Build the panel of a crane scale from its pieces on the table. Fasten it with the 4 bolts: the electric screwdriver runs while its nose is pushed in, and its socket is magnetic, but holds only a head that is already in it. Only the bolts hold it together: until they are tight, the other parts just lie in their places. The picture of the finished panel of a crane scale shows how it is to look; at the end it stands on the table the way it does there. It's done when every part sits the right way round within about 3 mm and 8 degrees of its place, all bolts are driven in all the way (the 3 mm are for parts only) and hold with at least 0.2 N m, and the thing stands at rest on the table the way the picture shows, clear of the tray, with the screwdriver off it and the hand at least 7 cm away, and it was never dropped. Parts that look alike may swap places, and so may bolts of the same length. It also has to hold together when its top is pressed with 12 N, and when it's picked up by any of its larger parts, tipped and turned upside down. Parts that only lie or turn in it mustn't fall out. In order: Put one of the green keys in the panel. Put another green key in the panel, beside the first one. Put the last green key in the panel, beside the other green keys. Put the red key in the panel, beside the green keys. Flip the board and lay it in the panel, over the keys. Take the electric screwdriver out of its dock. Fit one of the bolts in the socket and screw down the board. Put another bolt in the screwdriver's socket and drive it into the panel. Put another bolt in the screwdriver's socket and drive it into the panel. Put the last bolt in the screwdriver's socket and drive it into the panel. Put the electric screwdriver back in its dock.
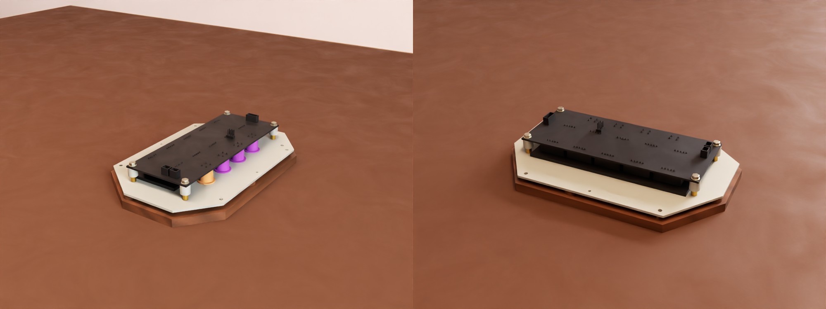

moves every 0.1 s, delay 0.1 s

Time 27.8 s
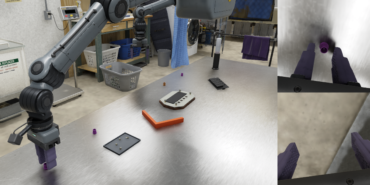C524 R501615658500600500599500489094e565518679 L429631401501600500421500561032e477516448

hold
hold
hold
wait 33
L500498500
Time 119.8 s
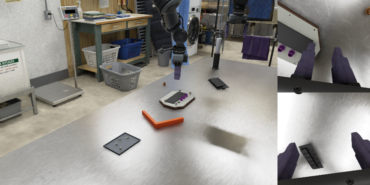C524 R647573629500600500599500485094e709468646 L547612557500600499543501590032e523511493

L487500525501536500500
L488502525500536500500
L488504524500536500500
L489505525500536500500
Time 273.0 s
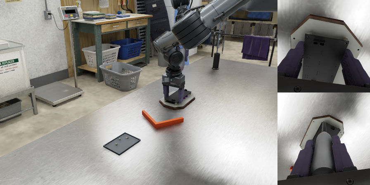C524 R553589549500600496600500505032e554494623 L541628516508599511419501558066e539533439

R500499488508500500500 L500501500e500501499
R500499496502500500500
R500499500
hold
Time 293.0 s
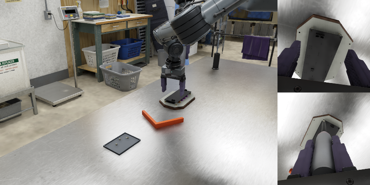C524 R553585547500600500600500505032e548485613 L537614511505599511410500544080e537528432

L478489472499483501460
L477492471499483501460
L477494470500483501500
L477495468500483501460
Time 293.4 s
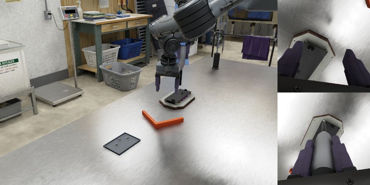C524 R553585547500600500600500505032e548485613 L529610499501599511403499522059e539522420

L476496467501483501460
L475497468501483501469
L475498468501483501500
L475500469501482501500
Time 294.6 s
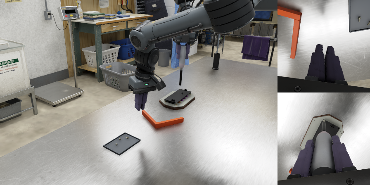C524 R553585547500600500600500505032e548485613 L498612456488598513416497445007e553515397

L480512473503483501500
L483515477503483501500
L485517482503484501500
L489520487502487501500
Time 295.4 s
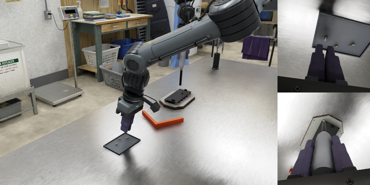C524 R553585547500600500600500505032e548484613 L487626442481597514442501418007e555521398

L500500499
hold
L500500500
hold
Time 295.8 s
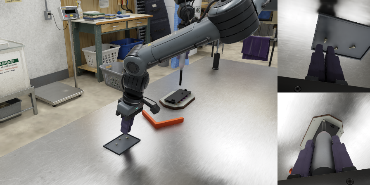C524 R553585547500600500600500505032e548484613 L487626442481597514442500419007e555521398

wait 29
L499503500500499501500
L497509501500497501500
L496513502500496500500
L496511503500498500500
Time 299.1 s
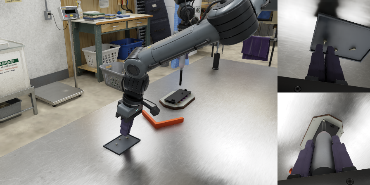C524 R553585547500600500600500505032e548485613 L486630443480597513445500416007e554523400

L498508501
hold
L500502500
L500502500e498498500
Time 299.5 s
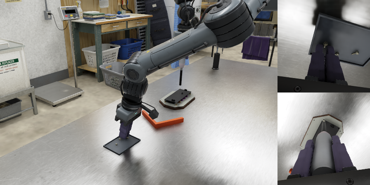C524 R553585547500600500600500505032e548484613 L485632443480597513445500416007e554524402

L500502500500500500493
hold
hold
hold
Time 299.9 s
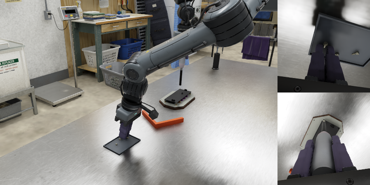C524 R553585547500600500600500505032e548485613 L485632443480597513445500416002e553524402

L500501500
hold
hold
hold
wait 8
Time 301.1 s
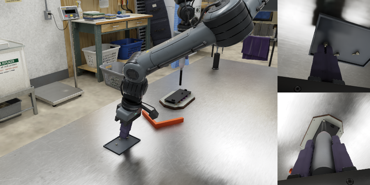C524 R553585547500600500600500505032e548485613 L485632443480597513445500416002e553524402

hold
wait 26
R499499500 L500499500
R495499500 L500491501500504501500
R491498499499500499500 L499481503499511502500
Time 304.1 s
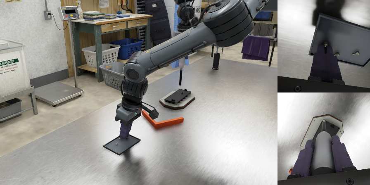C524 R553585547500600500600500505032e548485613 L486630443480597513443499418002e553523401

R487498498 L499478506498521504500
R483498498498500499500 L500481509498529505500
R481498497497500499500 L502487513498533506500
R479498498497500499500 L503491515497535507500
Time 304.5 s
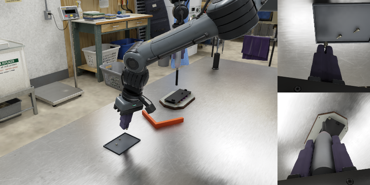C524 R546585546502600497600498505032e549484614 L486622447479596518416492447002e553518397

R478498497496500499500 L503493518497535508500
R477498497495500499500 L503495519497534508500e495493501
R478498497495500499500 L503496520497534509500
R478498497496500499500 L504497521497534509500
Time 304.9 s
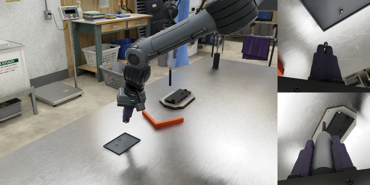C524 R536584544504600491600497505032e549485616 L487620455479594525402479498002e552515398

R479497496495500498500 L505498520497533510500
R479497496495500498500 L504498521498533511500
R478497498495501498500 L504499523497534511500
R477497498495500498500 L504500524497534512500
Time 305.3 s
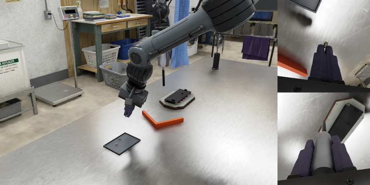C524 R525583543508598483600493505032e550486616 L489619466479592533423464552002e550515399

R477497498495500499500 L504501525497533513500e492497507
R477497497494500499500 L505502524497532513500
R477498497494500498500 L504501524497532513500
R478498497495500498500e496500492 L504501524497532514500
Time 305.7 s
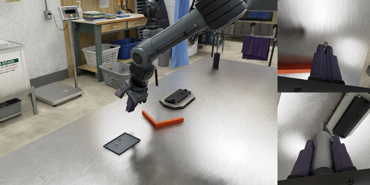C524 R516582542510596475599491506032e549487615 L491620476479590538459456580002e546514403

R478497496495500498500 L504501525497532515500e492499510
R477498496495500499500e495501491 L505502525497532516500
R479499498495501498500 L507503527497532516500
R477496497495500499500 L505500528497531516500
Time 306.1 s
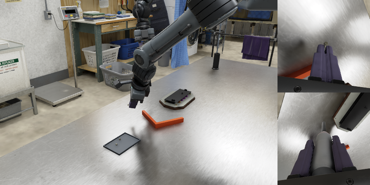C524 R506582540514593467599488507032e547487611 L493620489479587545520459589002e543513408

R477498497496500499500 L505502528497531517500
R478497497497500499500 L506502528497531518500
R480498497497500499500 L507502529497530518500
R482498498497500499500 L506500531497529518500
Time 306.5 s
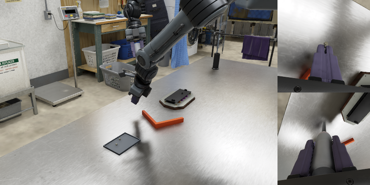C524 R496581538516591463599486508032e544488604 L496621502478583551567475570002e539514414

R485498499 L505499532497528518500
R487498499498500500500 L505500532497526517500
R490498499 L505500527497521514500
R492499499 L503499521498515511500
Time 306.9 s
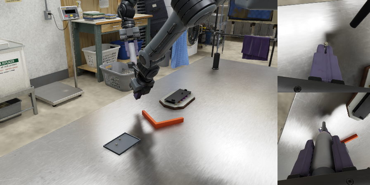C524 R491580538516590460599486508032e543489599 L498621515478581555591496542002e534514423

R495499498 L502499511499508506500
R498499499500500499500 L501500503500503502500
R499499500 L501500501
hold
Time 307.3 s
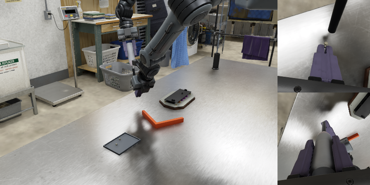C524 R490580537517590460599485508032e542489596 L498621517478580556593500537002e533514425

hold
hold
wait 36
L499496503
L498492507
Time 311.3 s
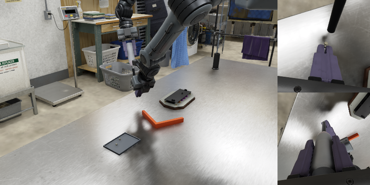C524 R490580537517590461599485508032e542489596 L498620517478580556593500537002e533514425

L498490507
L499491505
L499494502
L499496501
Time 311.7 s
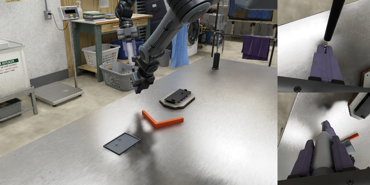C524 R490580537517590461599485508032e542489596 L497617519478580556593500537002e532513426

hold
hold
hold
hold
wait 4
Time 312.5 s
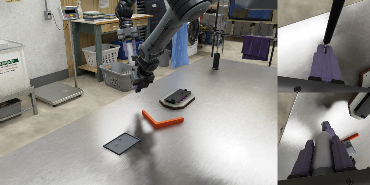C524 R490580537517590461599485508032e542489596 L497616520478580556593500537002e532512425

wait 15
L499499501
L499498502
L499497502
R500499500499500500500 L499497501
R500499500498495502500 L499498501
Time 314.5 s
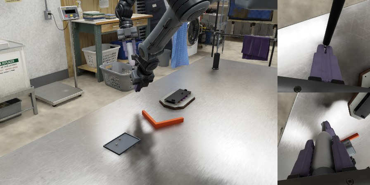C524 R490580537517590460599486509032e542489597 L497615520478580556593500537002e532512426

R500499500498488505500
R500499499497484507500
R500500499497483507500 L500499501
R500499500497483507500
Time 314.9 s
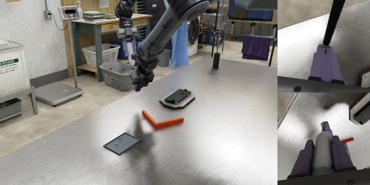C524 R490580537517590460595495530032e542487596 L497615520478580556593500537002e532512426

R500499500497484507500 L499500501
R499499500496484507500 L498501500
R500499500496484506500
R500498499496483506500 L499500499
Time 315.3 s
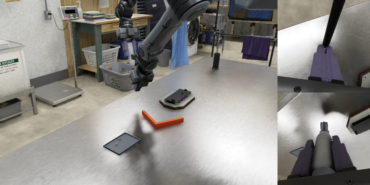C524 R490580537516590461583509555032e542485596 L497615521478580556593500537001e532512426

R500498499496483506500 L500499498
R500499499496484506500
R500499500497484506500 L501501500
R500499501497483507500
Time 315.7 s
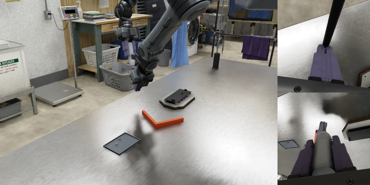C524 R490580537517590460568519571032e542484595 L497615520478580556593500537002e532512425

R500499501497483507500 L501500501
R500499500497484507500 L500500501
R500499500497484507500 L499501500
R500499499497483506500
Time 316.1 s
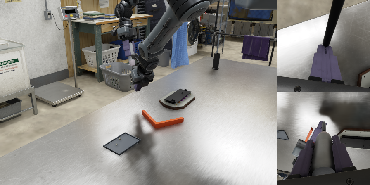C524 R490580537517590460545529584032e542482595 L497615520478580556593500537002e532512426

R500499499497484506500
R500499499499494502500 L499499500
R500499501501505497500
R500499501501507496500 L499499501
